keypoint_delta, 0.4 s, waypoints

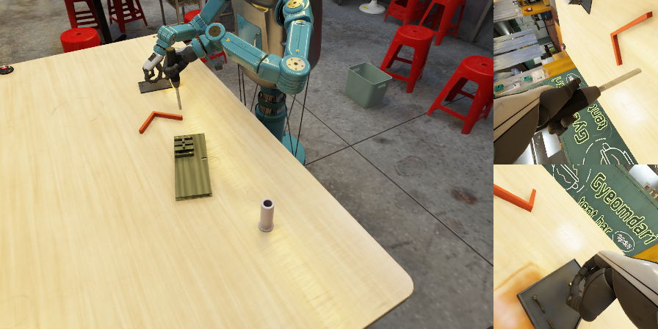R -432 816 1363, -2 100 -2, -79 -3 -61, 0, tips 18 39 106, 20 51 108, 6 45 64. L -265 557 943, -44 43 -79, 86 -5 -50, 0, tips 68 -95 78, 21 -31 72, 5 -29 62. Base. Camera 833, 0 71 71, 100 -1 0

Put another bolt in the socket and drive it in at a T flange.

R498495502505500495505500495t500502499i501497498m500500500 L500496500501501500501501500t497499502i500500493m501495496 B500500500
